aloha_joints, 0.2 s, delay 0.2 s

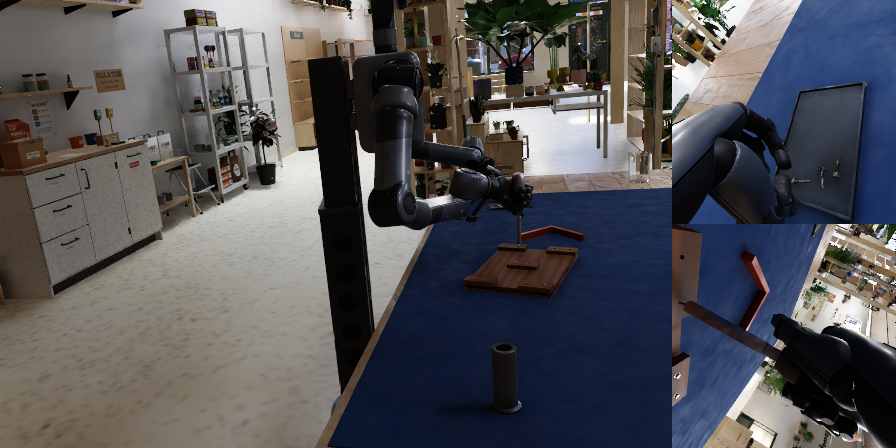R joints -10 33 -57 115 -64 -39 -1, 428 -40 147, 90 -31 -31, 30 95 -9, 0, tips 67 95 79, 23 31 75, 6 27 64, -12 25 62. L joints -21 46 -1 98 17 -52 52, 407 556 32, -7 -1 -100, -77 -64 6, 0, tips 17 -37 108, 25 -56 109, 6 -44 75, -13 -40 66. Torso joints 728. Base. Camera 38 -1691 576, -10 96 -25, 99 7 -11
[-0.367, 0.794, -0.009, 1.702, 0.291, -0.913, 0.900, 0.00, 0.017, -0.037, 0.108, 0.025, -0.056, 0.109, 0.006, -0.044, 0.075, -0.013, -0.040, 0.066, -0.178, 0.578, -1.003, 2.002, -1.122, -0.672, -0.019, 0.00, 0.067, 0.095, 0.079, 0.023, 0.031, 0.075, 0.006, 0.027, 0.064, -0.012, 0.025, 0.062, 0.728, 0.000, 0.000, 0.000]

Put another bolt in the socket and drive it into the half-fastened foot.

[-0.368, 0.794, -0.009, 1.703, 0.291, -0.913, 0.900, 0.00, 0.017, -0.036, 0.108, 0.025, -0.056, 0.109, 0.006, -0.044, 0.075, -0.013, -0.041, 0.066, -0.180, 0.580, -1.000, 1.999, -1.121, -0.668, -0.014, 0.00, 0.067, 0.095, 0.079, 0.023, 0.032, 0.069, 0.006, 0.031, 0.060, -0.012, 0.029, 0.056, 0.728, 0.000, 0.000, 0.000]
